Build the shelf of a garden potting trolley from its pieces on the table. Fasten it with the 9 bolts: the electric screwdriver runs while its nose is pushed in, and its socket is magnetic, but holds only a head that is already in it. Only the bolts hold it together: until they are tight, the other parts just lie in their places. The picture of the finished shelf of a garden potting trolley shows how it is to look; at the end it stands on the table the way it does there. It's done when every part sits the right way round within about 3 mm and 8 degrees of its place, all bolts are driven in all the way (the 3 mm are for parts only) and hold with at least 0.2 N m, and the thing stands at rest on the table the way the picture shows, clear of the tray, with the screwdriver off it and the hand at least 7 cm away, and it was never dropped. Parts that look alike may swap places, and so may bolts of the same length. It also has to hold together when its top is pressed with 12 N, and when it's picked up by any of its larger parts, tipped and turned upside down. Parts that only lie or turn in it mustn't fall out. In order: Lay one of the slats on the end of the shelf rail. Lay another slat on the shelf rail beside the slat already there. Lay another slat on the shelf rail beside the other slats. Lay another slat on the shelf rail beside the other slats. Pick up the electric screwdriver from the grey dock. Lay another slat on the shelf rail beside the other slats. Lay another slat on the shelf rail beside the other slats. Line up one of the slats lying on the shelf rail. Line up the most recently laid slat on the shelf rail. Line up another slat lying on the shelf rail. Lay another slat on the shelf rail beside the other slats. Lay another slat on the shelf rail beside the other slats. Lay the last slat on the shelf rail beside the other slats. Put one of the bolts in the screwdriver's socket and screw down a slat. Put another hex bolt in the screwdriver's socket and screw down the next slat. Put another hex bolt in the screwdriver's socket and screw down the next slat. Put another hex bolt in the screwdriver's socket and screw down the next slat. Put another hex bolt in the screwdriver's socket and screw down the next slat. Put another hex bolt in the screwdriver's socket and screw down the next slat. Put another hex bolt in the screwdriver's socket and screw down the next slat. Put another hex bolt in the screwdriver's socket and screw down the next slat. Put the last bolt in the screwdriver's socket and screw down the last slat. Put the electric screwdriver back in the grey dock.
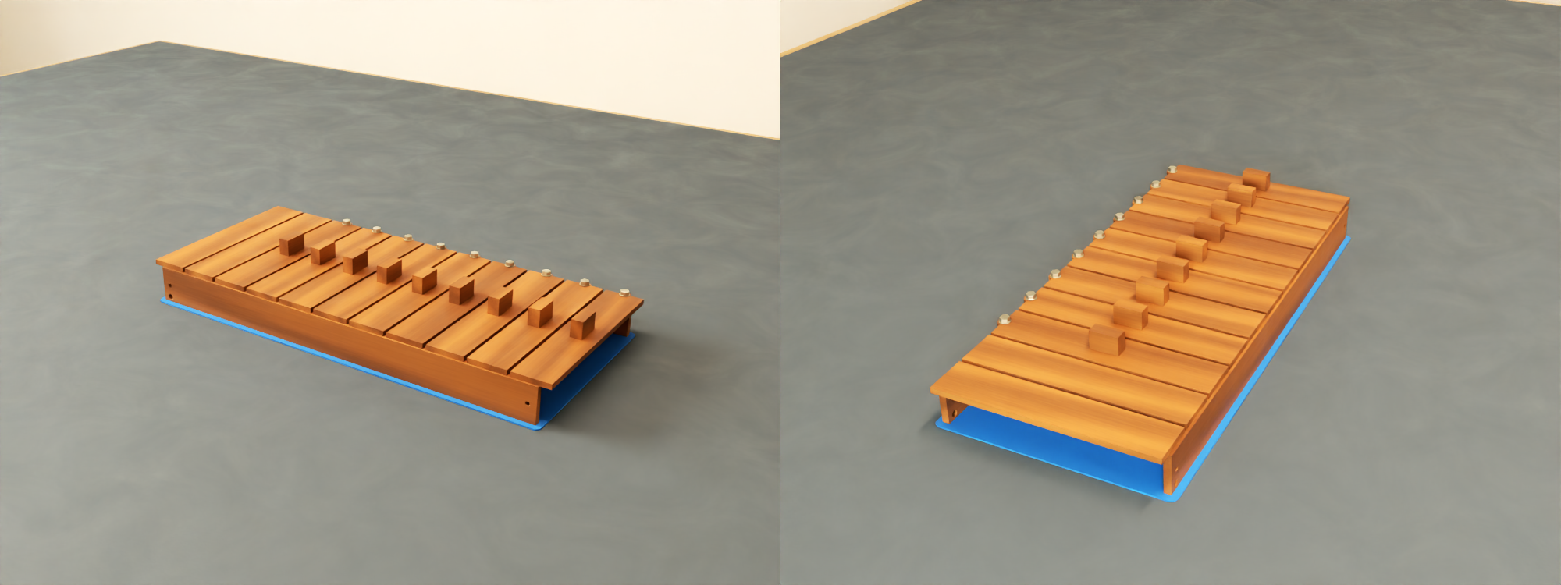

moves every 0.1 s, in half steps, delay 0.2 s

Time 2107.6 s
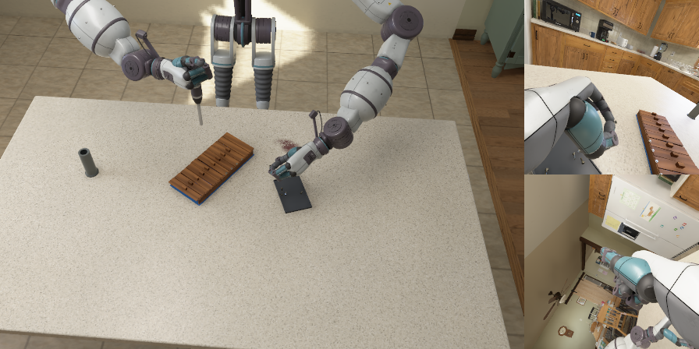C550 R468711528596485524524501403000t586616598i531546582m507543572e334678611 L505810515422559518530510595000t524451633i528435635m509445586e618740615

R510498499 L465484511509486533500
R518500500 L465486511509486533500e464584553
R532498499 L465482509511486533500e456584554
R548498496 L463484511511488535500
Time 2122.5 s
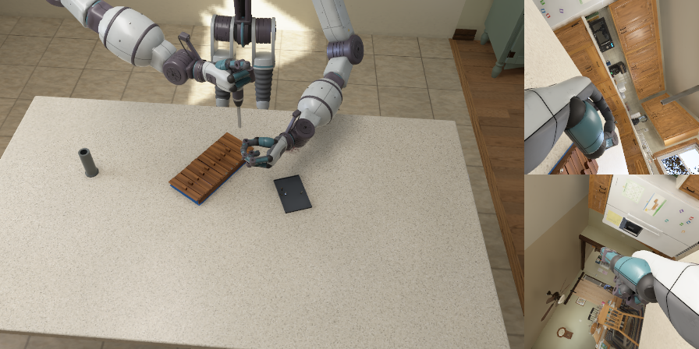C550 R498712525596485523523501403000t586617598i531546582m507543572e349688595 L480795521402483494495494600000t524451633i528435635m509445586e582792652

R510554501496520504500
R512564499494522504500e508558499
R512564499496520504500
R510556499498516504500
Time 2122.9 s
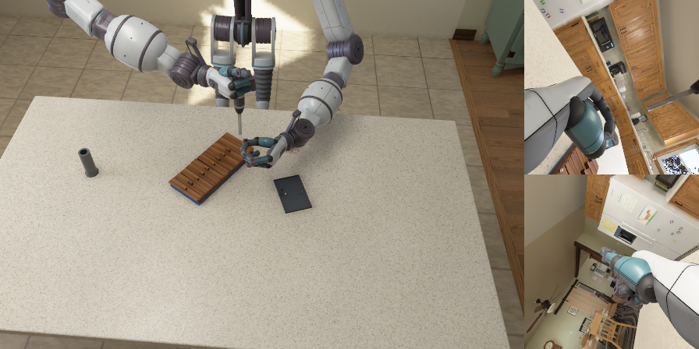C550 R499721525599488512512499401000t586617598i531545582m507543572e349698596 L480795521402484494495494600000t525451633i528435635m509445586e582792652

R506540499498510504500
R502524500
R500512500500502502500
R500504500
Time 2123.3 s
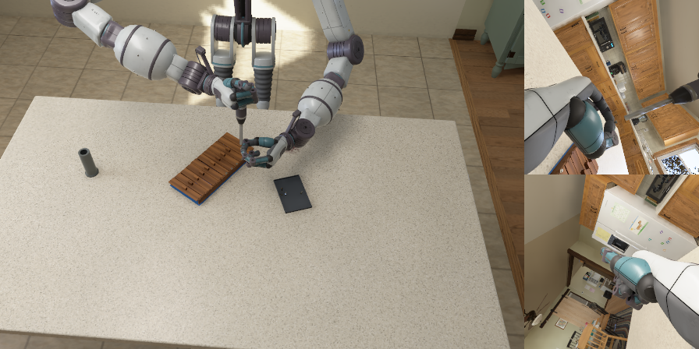C550 R501733524599490502502498400000t586617598i531545582m507543572e351705595 L480795521402484494495494600000t525451633i528435635m509445586e582792651

hold
hold
hold
hold
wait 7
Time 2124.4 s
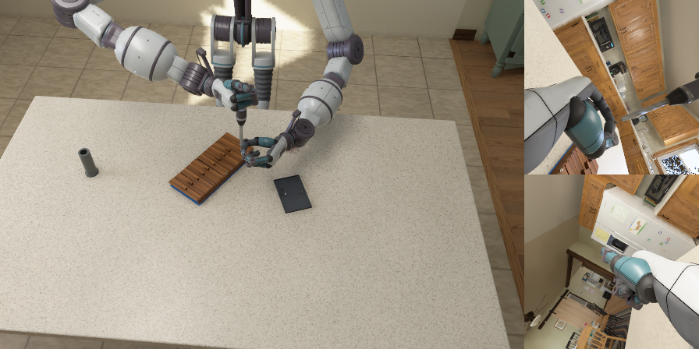C550 R501734524599490501501498400000t586617598i531545582m507543572e352706594 L480795521402484494495494600000t525451633i528435635m509445586e582792652

hold
hold
hold
hold
hold
hold
hold
hold
hold
hold
hold
hold
hold
hold
hold
hold
hold
hold
hold
hold
Lt500499499
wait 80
R500502500
R500506498
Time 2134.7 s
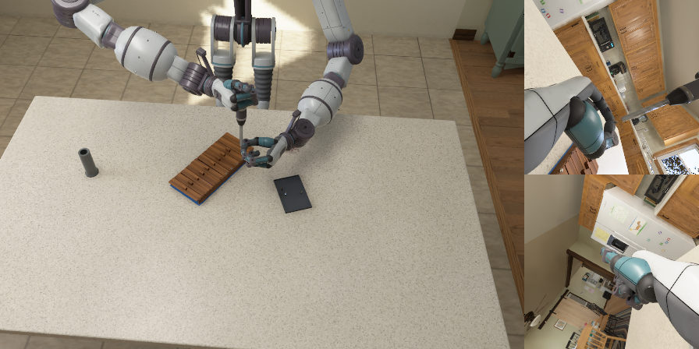C550 R501734524599490501501498400000t586617598i531545582m507543572e352706594 L480795521402484494495494600000t524451633i528435635m509445586e582792652

R498510498 L500498500
R498510498
R500508498
R500504500e504496498
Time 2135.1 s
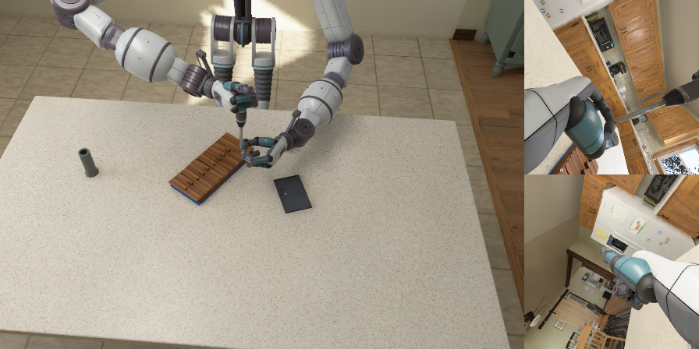C550 R501736523599490501501498400000t586617598i531545582m507543572e352707595 L480794521402483494495494600000t524451633i528435635m509445586e582792652

R500502500 Li500502499
hold
hold
Li500501499
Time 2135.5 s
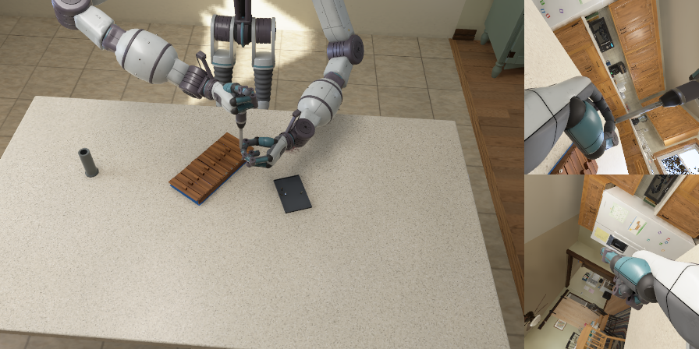C550 R501736523599490502501498400000t586617598i531545582m507543572e352707594 L480794521402483494495494600000t524451633i528436635m509445586e582792651

R498500500
hold
hold
hold
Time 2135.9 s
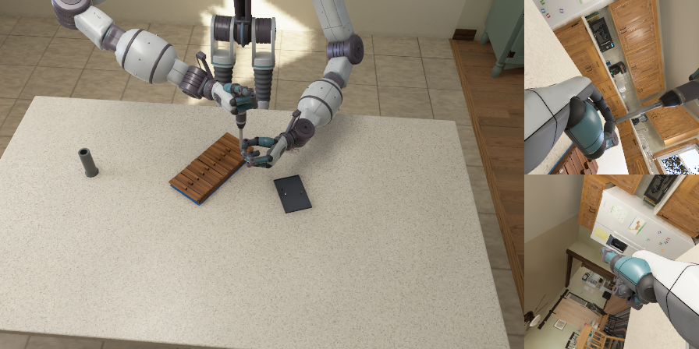C550 R501737523599490501501498400000t586617598i531545582m507543572e352708594 L480795521402484494495494600000t524451633i528436635m509445586e582792652

hold
L500500500
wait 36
Li500501500
hold
hold
hold
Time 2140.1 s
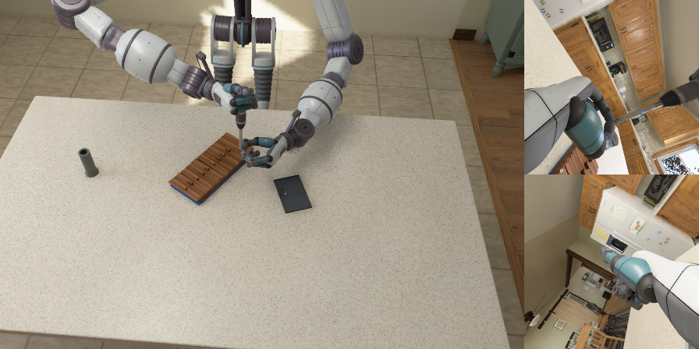C550 R501737523599490502501498400000t586617598i531545582m507543572e352708594 L480795521402483494495494600000t524451633i528436635m509445586e581792652

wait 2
R500498502
R500492502
R500486500
R500482500
R500484502
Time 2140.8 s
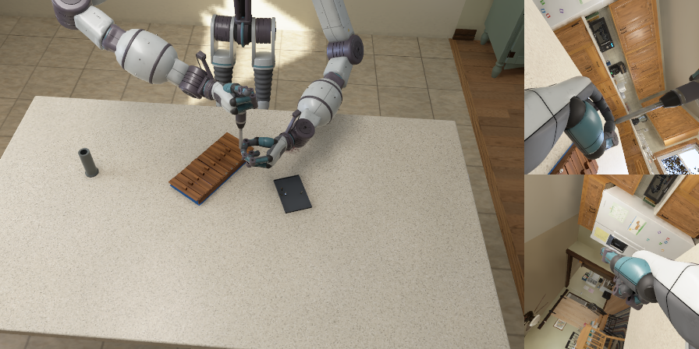C550 R501736523599490501501498400000t586617598i531545582m507543572e352707595 L480795521402483494495494600000t524451633i528436635m509445586e581792652

hold
hold
hold
hold
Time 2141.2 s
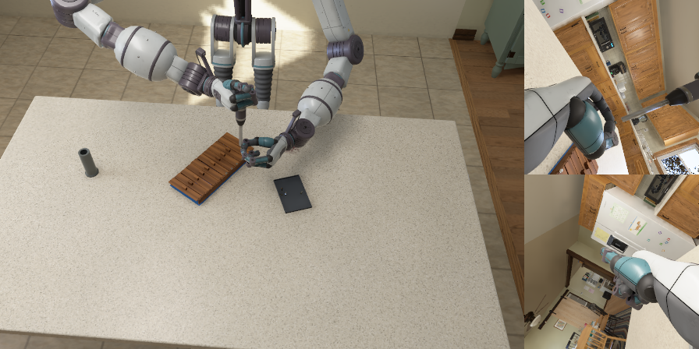C550 R501734523599490501501498400000t586617598i531545582m507543572e351706595 L480795521402483494495494600000t524451633i528436635m509445586e582792652

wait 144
R502500500
R502506500
R500512500
R500514500
R500510502
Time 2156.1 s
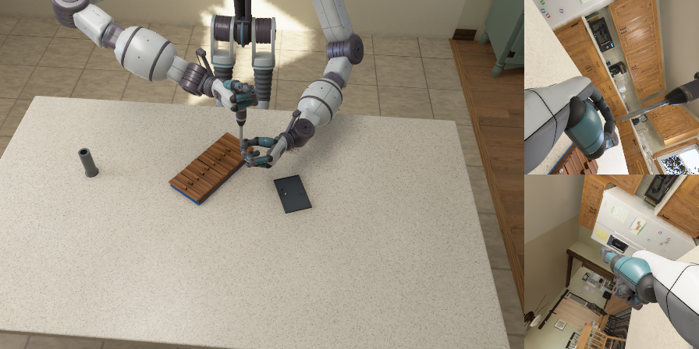C550 R501734523599490502501498400000t586617598i531545582m507543572e352706595 L480795521402484494495494600000t524451633i528436635m509445586e582792652

hold
R500502500
hold
hold
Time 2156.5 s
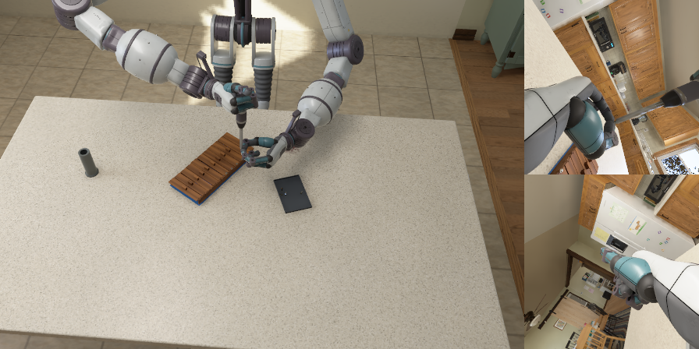C550 R501737524599490502501498400000t586617598i531545582m507543572e352708595 L480795521402484494495494600000t524451633i528436635m509445586e582792652

R500500500
hold
hold
hold
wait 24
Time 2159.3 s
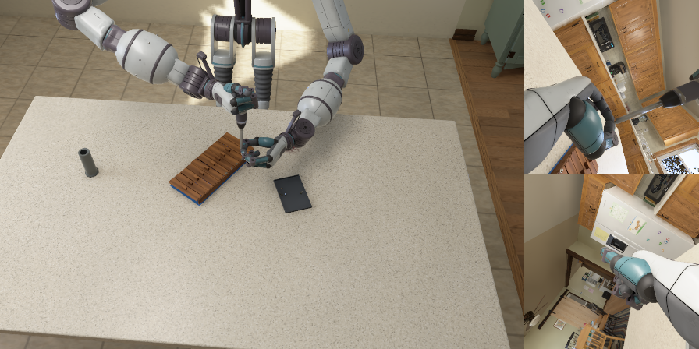C550 R501737523599490501501498400000t586617598i531545582m507543572e352708595 L480795521402483494495494600000t524451633i528436635m509445586e581792652

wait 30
R500496500
R500496502
Re500494498
hold
R500500500
hold
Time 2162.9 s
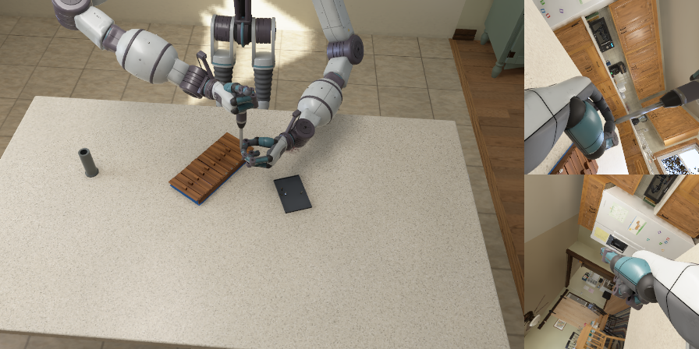C550 R501737524599490501501498400000t586617598i531545582m507543572e352708594 L480795521402483494495494600000t524451633i528436635m509445586e582792651

R500502500
hold
hold
Li500502499
hold
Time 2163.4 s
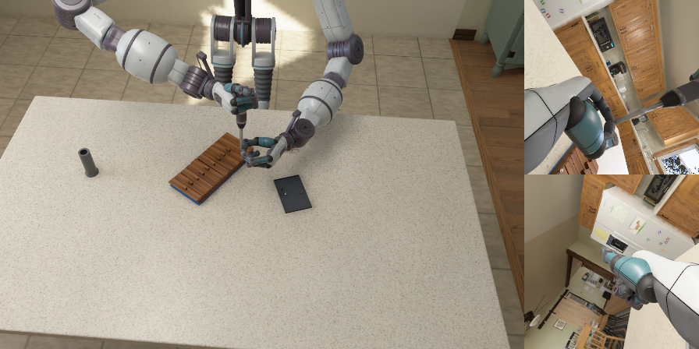C550 R501737524599490501501498400000t586617598i531545582m507543572e352708594 L480795521402484494495494600000t524451633i528435636m509445586e582792652

hold
hold
Lt500499500
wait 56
R500496502
hold
hold
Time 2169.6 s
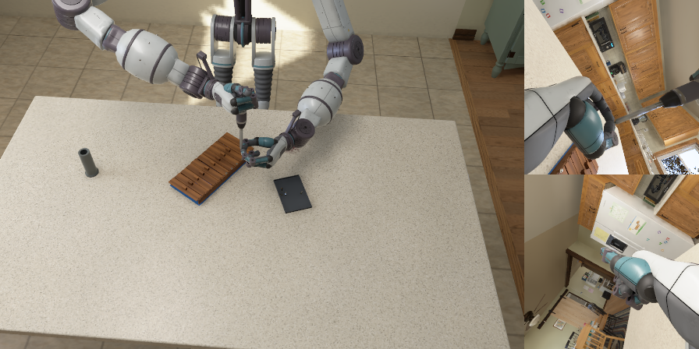C550 R501737524599490501501498400000t586617598i531545582m507543572e352708594 L480795521402483494495494600000t524451633i528436635m509445586e582792652

hold
R500500500
hold
hold
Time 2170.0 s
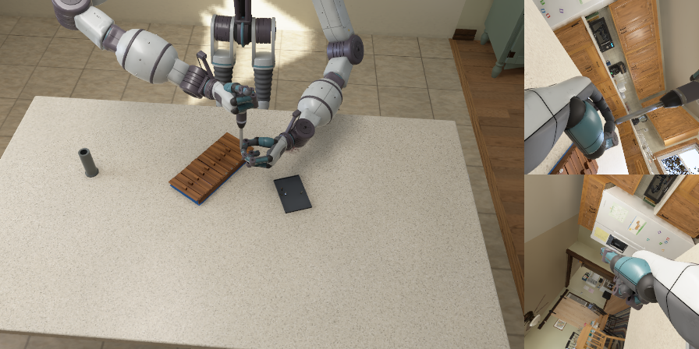C550 R501737524599490501501498400000t586617598i531545582m507543572e352708594 L480795521402483494495494600000t524451633i528436635m509445586e582792651

R500500500
hold
hold
hold
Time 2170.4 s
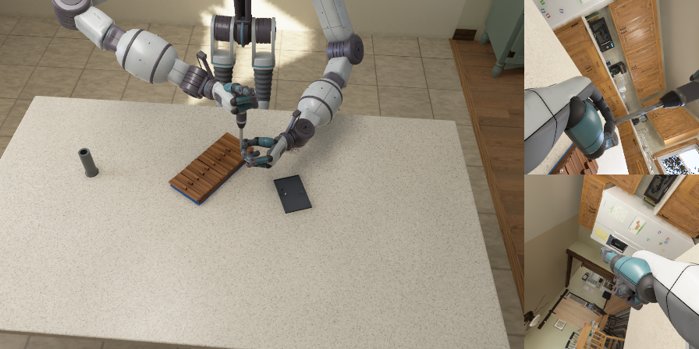C550 R501737524599490501501498400000t586617598i531545582m507543572e352708594 L480795521402484494495494600000t524451633i528436635m509445586e582792652

hold
hold
hold
hold
